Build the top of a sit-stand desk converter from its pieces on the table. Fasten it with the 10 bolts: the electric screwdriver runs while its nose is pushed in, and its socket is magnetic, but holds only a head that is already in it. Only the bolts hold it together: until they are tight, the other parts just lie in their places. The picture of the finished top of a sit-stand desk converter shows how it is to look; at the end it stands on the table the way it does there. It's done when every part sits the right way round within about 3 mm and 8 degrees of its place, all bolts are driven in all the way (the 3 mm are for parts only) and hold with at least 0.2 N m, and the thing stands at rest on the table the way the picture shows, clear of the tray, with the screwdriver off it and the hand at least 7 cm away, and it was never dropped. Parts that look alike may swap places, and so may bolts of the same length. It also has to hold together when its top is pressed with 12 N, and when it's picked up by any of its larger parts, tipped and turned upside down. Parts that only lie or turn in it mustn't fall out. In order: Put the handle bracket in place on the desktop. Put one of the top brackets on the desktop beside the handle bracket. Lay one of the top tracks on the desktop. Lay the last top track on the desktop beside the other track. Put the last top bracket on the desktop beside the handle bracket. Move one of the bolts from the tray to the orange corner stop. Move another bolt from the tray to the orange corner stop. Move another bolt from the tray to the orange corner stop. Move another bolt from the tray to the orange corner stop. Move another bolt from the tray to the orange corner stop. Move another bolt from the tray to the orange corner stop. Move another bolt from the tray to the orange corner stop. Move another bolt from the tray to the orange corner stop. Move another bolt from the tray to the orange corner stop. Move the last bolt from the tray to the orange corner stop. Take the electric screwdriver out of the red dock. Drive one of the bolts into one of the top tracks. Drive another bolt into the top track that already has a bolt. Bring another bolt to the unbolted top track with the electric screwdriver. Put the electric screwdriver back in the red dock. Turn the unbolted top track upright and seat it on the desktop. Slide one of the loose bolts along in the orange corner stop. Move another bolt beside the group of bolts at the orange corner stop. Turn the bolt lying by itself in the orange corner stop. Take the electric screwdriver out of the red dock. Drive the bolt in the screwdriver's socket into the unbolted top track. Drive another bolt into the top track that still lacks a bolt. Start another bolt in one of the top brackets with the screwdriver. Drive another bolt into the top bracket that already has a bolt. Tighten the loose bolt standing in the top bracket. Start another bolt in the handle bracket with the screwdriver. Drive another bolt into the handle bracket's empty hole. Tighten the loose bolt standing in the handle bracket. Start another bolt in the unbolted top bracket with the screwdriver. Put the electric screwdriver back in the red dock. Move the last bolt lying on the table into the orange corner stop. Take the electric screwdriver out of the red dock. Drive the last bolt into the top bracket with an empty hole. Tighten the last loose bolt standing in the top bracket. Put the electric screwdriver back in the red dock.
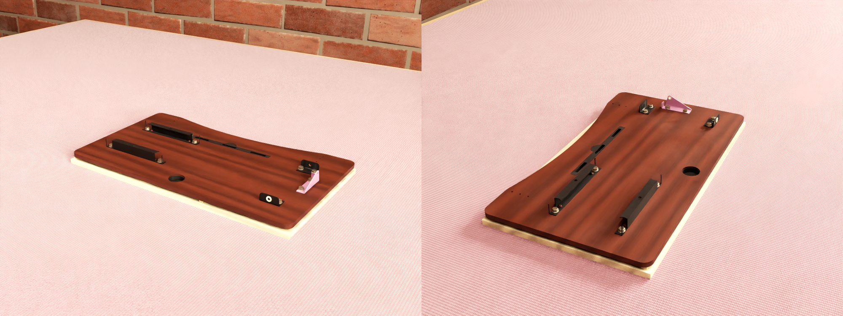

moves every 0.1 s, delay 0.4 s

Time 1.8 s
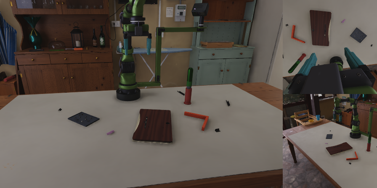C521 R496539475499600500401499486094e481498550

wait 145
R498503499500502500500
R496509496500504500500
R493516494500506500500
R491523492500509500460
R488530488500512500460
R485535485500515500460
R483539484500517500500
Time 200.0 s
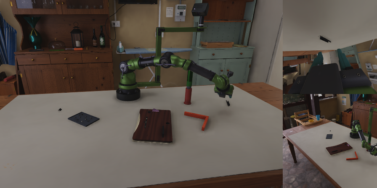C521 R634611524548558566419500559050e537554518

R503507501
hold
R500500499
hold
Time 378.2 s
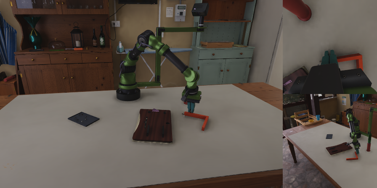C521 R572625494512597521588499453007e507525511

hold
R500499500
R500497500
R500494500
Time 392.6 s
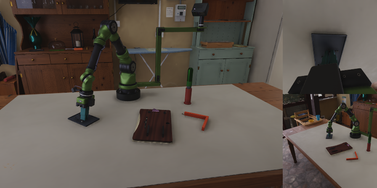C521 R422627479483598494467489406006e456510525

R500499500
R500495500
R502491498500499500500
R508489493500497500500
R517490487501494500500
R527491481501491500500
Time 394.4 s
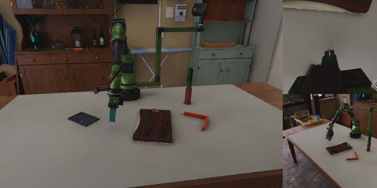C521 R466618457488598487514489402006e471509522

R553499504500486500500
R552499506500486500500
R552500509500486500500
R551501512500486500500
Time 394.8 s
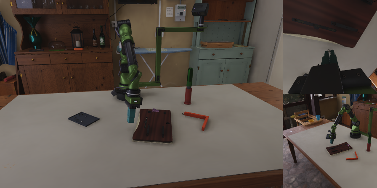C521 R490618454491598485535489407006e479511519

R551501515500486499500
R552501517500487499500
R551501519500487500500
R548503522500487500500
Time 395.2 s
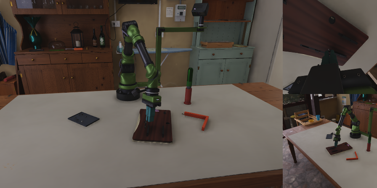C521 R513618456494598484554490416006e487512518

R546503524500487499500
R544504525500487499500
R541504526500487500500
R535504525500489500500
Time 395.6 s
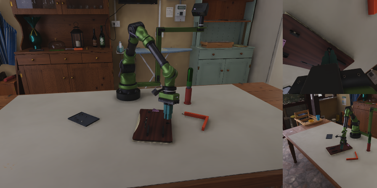C521 R536618463497598483570490429006e495514518

R528505522500492500500
R519505515500494500500
R511504509500496499500
R504503505
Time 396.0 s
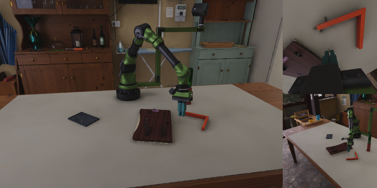C521 R556620474501598483583489445006e504516519

R501501502
hold
hold
hold
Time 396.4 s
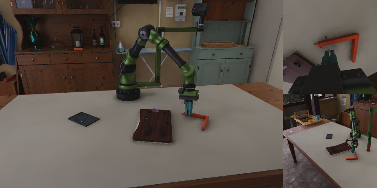C521 R565622481503598483588489453006e508518520

R500500500500500501500
hold
hold
hold
hold
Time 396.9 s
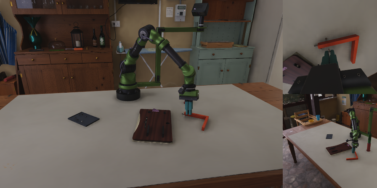C521 R565622482504598483588489453006e508518520

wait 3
R500501500
R500505501
R501509502
R501510502
R501509501
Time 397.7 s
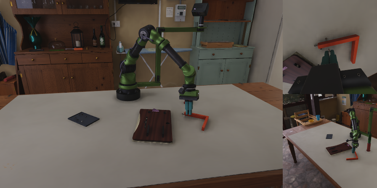C521 R565622482503598483588489453006e509518520

R501508501
R501506501
hold
R500500500500500500514
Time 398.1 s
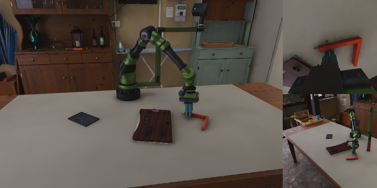C521 R565626482503599483588490453006e510519519

R500501500500500500504
hold
hold
R500500500
R500498500
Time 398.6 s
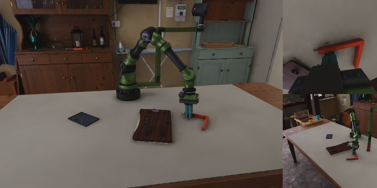C521 R566628483503598483588489453006e511520518

R500495500
R500493500
R500494500
hold
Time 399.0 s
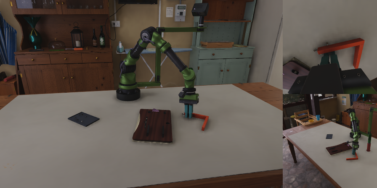C521 R566628483503599483588490453010e511520518

hold
hold
hold
hold
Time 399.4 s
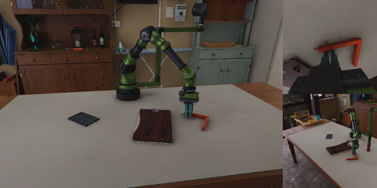C521 R566625483503598483588489453010e510519519

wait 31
R498496498
R495490495
R489487490500502500500
R480486483500503500500
R471487477500504501500
R464488473500504501500
R459490473500505501500
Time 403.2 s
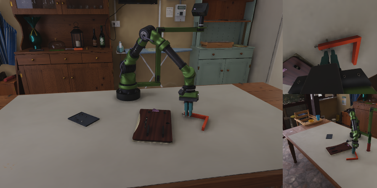C521 R565623482503598483588490453010e509518520

R456491474499505502500
R455493476499505502500
R453494478500505501500
R451495480500506501500
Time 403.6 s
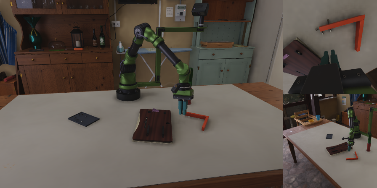C521 R555618474501598483585490449010e501515519

R450496482500506502500
R449497485500505502500
R449496488500505501500
R448496490500506502500
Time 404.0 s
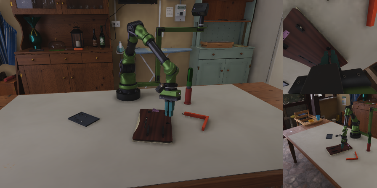C521 R532614462498598482581491442010e491512519

R447498493500506502500
R447500495500505501500
R447500497499505501500
R447500501500506502500
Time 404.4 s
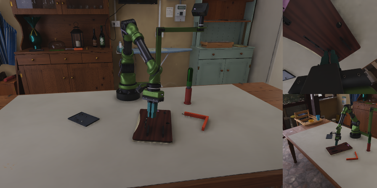C521 R510612455494598482576493435010e483510521

R449501503500506502500
R449502507500506502500
R448501510500505502500
R449501512500505502500
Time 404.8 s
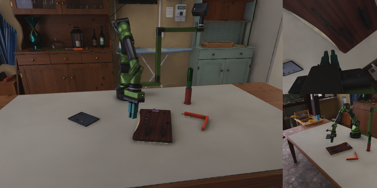C521 R486612453491598482570494429010e475508523

R450502515500506501500
R451503517500506501500
R452504519501506502500
R452505522501506502500
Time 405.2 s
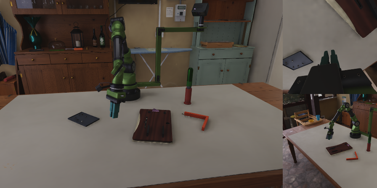C521 R463612457487598484564496423010e468507526

R452505525500506502500
R454506527500506502500
R457508529500506501500
R464510528501505501500
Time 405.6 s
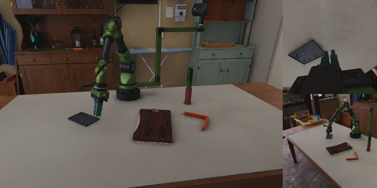C521 R441613464483598485557497418010e462506530

R472510523501504501500
R481510516500503501500
R489510510
R495508505
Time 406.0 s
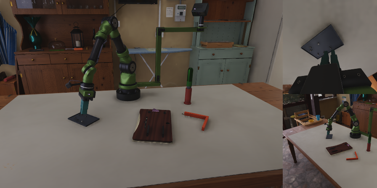C521 R421616477480597487549498413010e456506534

hold
R500500501
hold
R500500500
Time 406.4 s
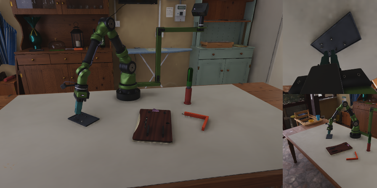C521 R412621484479597488546499411010e452507535

hold
hold
hold
hold
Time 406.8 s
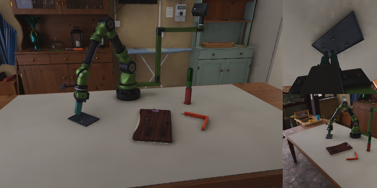C521 R412622485479597488546499411010e452507535

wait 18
R499500500500501500500
R496501498500502500500
R492503495500503500500
R489505493
R489506493500501500500
R492506496
R495507498
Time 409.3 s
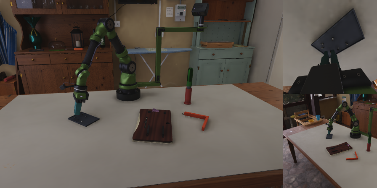C521 R411622484478597489544499410010e451508534

R498506499
R500505500
R500503500
R500501500500500500497
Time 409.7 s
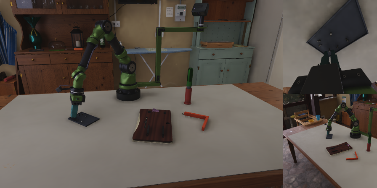C521 R407625482478597489542500409010e448510531

R500500500500500500504
hold
hold
hold
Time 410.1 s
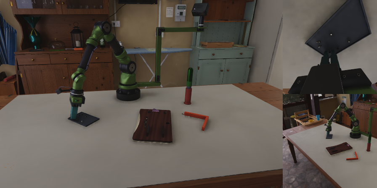C521 R406627482478597489542499409010e447512530

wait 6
Re497500502
hold
hold
hold
hold
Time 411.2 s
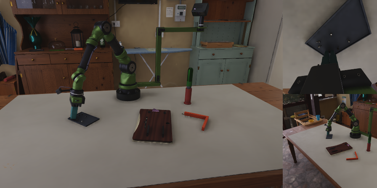C521 R406627482478597489542499409006e447512530

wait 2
R500499500
R500495500
R502490498
R506487493
R511486487500498500500
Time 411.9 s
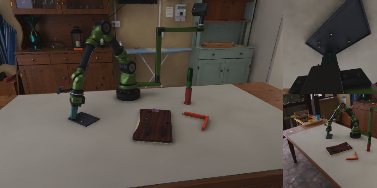C521 R406627482478597489542499409006e446512530

R521488480500497500500
R529490474500496501500
R535491471500495500500
R540492471500494500500
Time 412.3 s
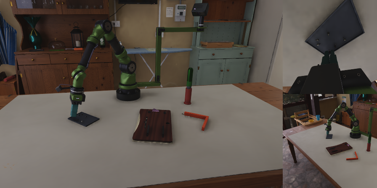C521 R408622480478597489543499410006e448510532

R543494471500494500500
R544496472500495500500
R546496474500495500500
R548496477500494500500
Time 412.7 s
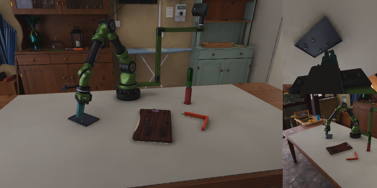C521 R421618468479597488549500413006e454509529

R548497480500494499500
R549498484500495499500
R549499487500495500500
R549499490500495500500
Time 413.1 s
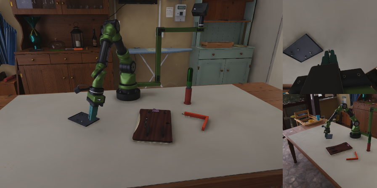C521 R441615456479597486556500417006e461510524

R550498492500494500500
R551498494500494500500
R552499496500495499500
R552499498500495499500
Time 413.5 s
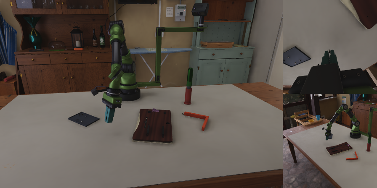C521 R463615449481597485562500422006e468511519

R553499500499495500500
R553500503500495500500
R552500507500495500500
R552500510500494500500
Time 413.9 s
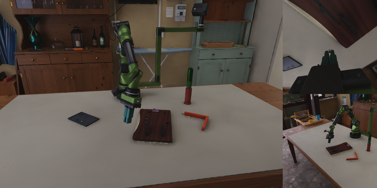C521 R486614446483597483569500427006e476513516

R550502512500494500500
R548503513500495500500
R548503515500495499500
R548503517500495499500
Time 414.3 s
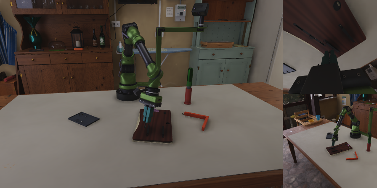C521 R509614448484597482574500433006e486514515

R547502520500495500500
R547501523500495500500
R545503525500495500500
R543505526500495500500
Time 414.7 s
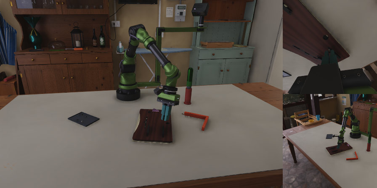C521 R531615454486597481579500439006e495517514

R542506527500495499500
R539507528500495499500
R532507525500496500500
R524508521500497500500
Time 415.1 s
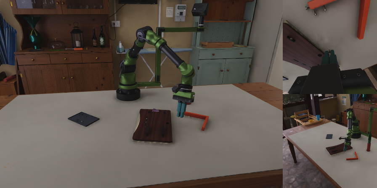C521 R551616464487597480584500446006e505519516

R516508515
R509508509500499500500
R504505504
hold
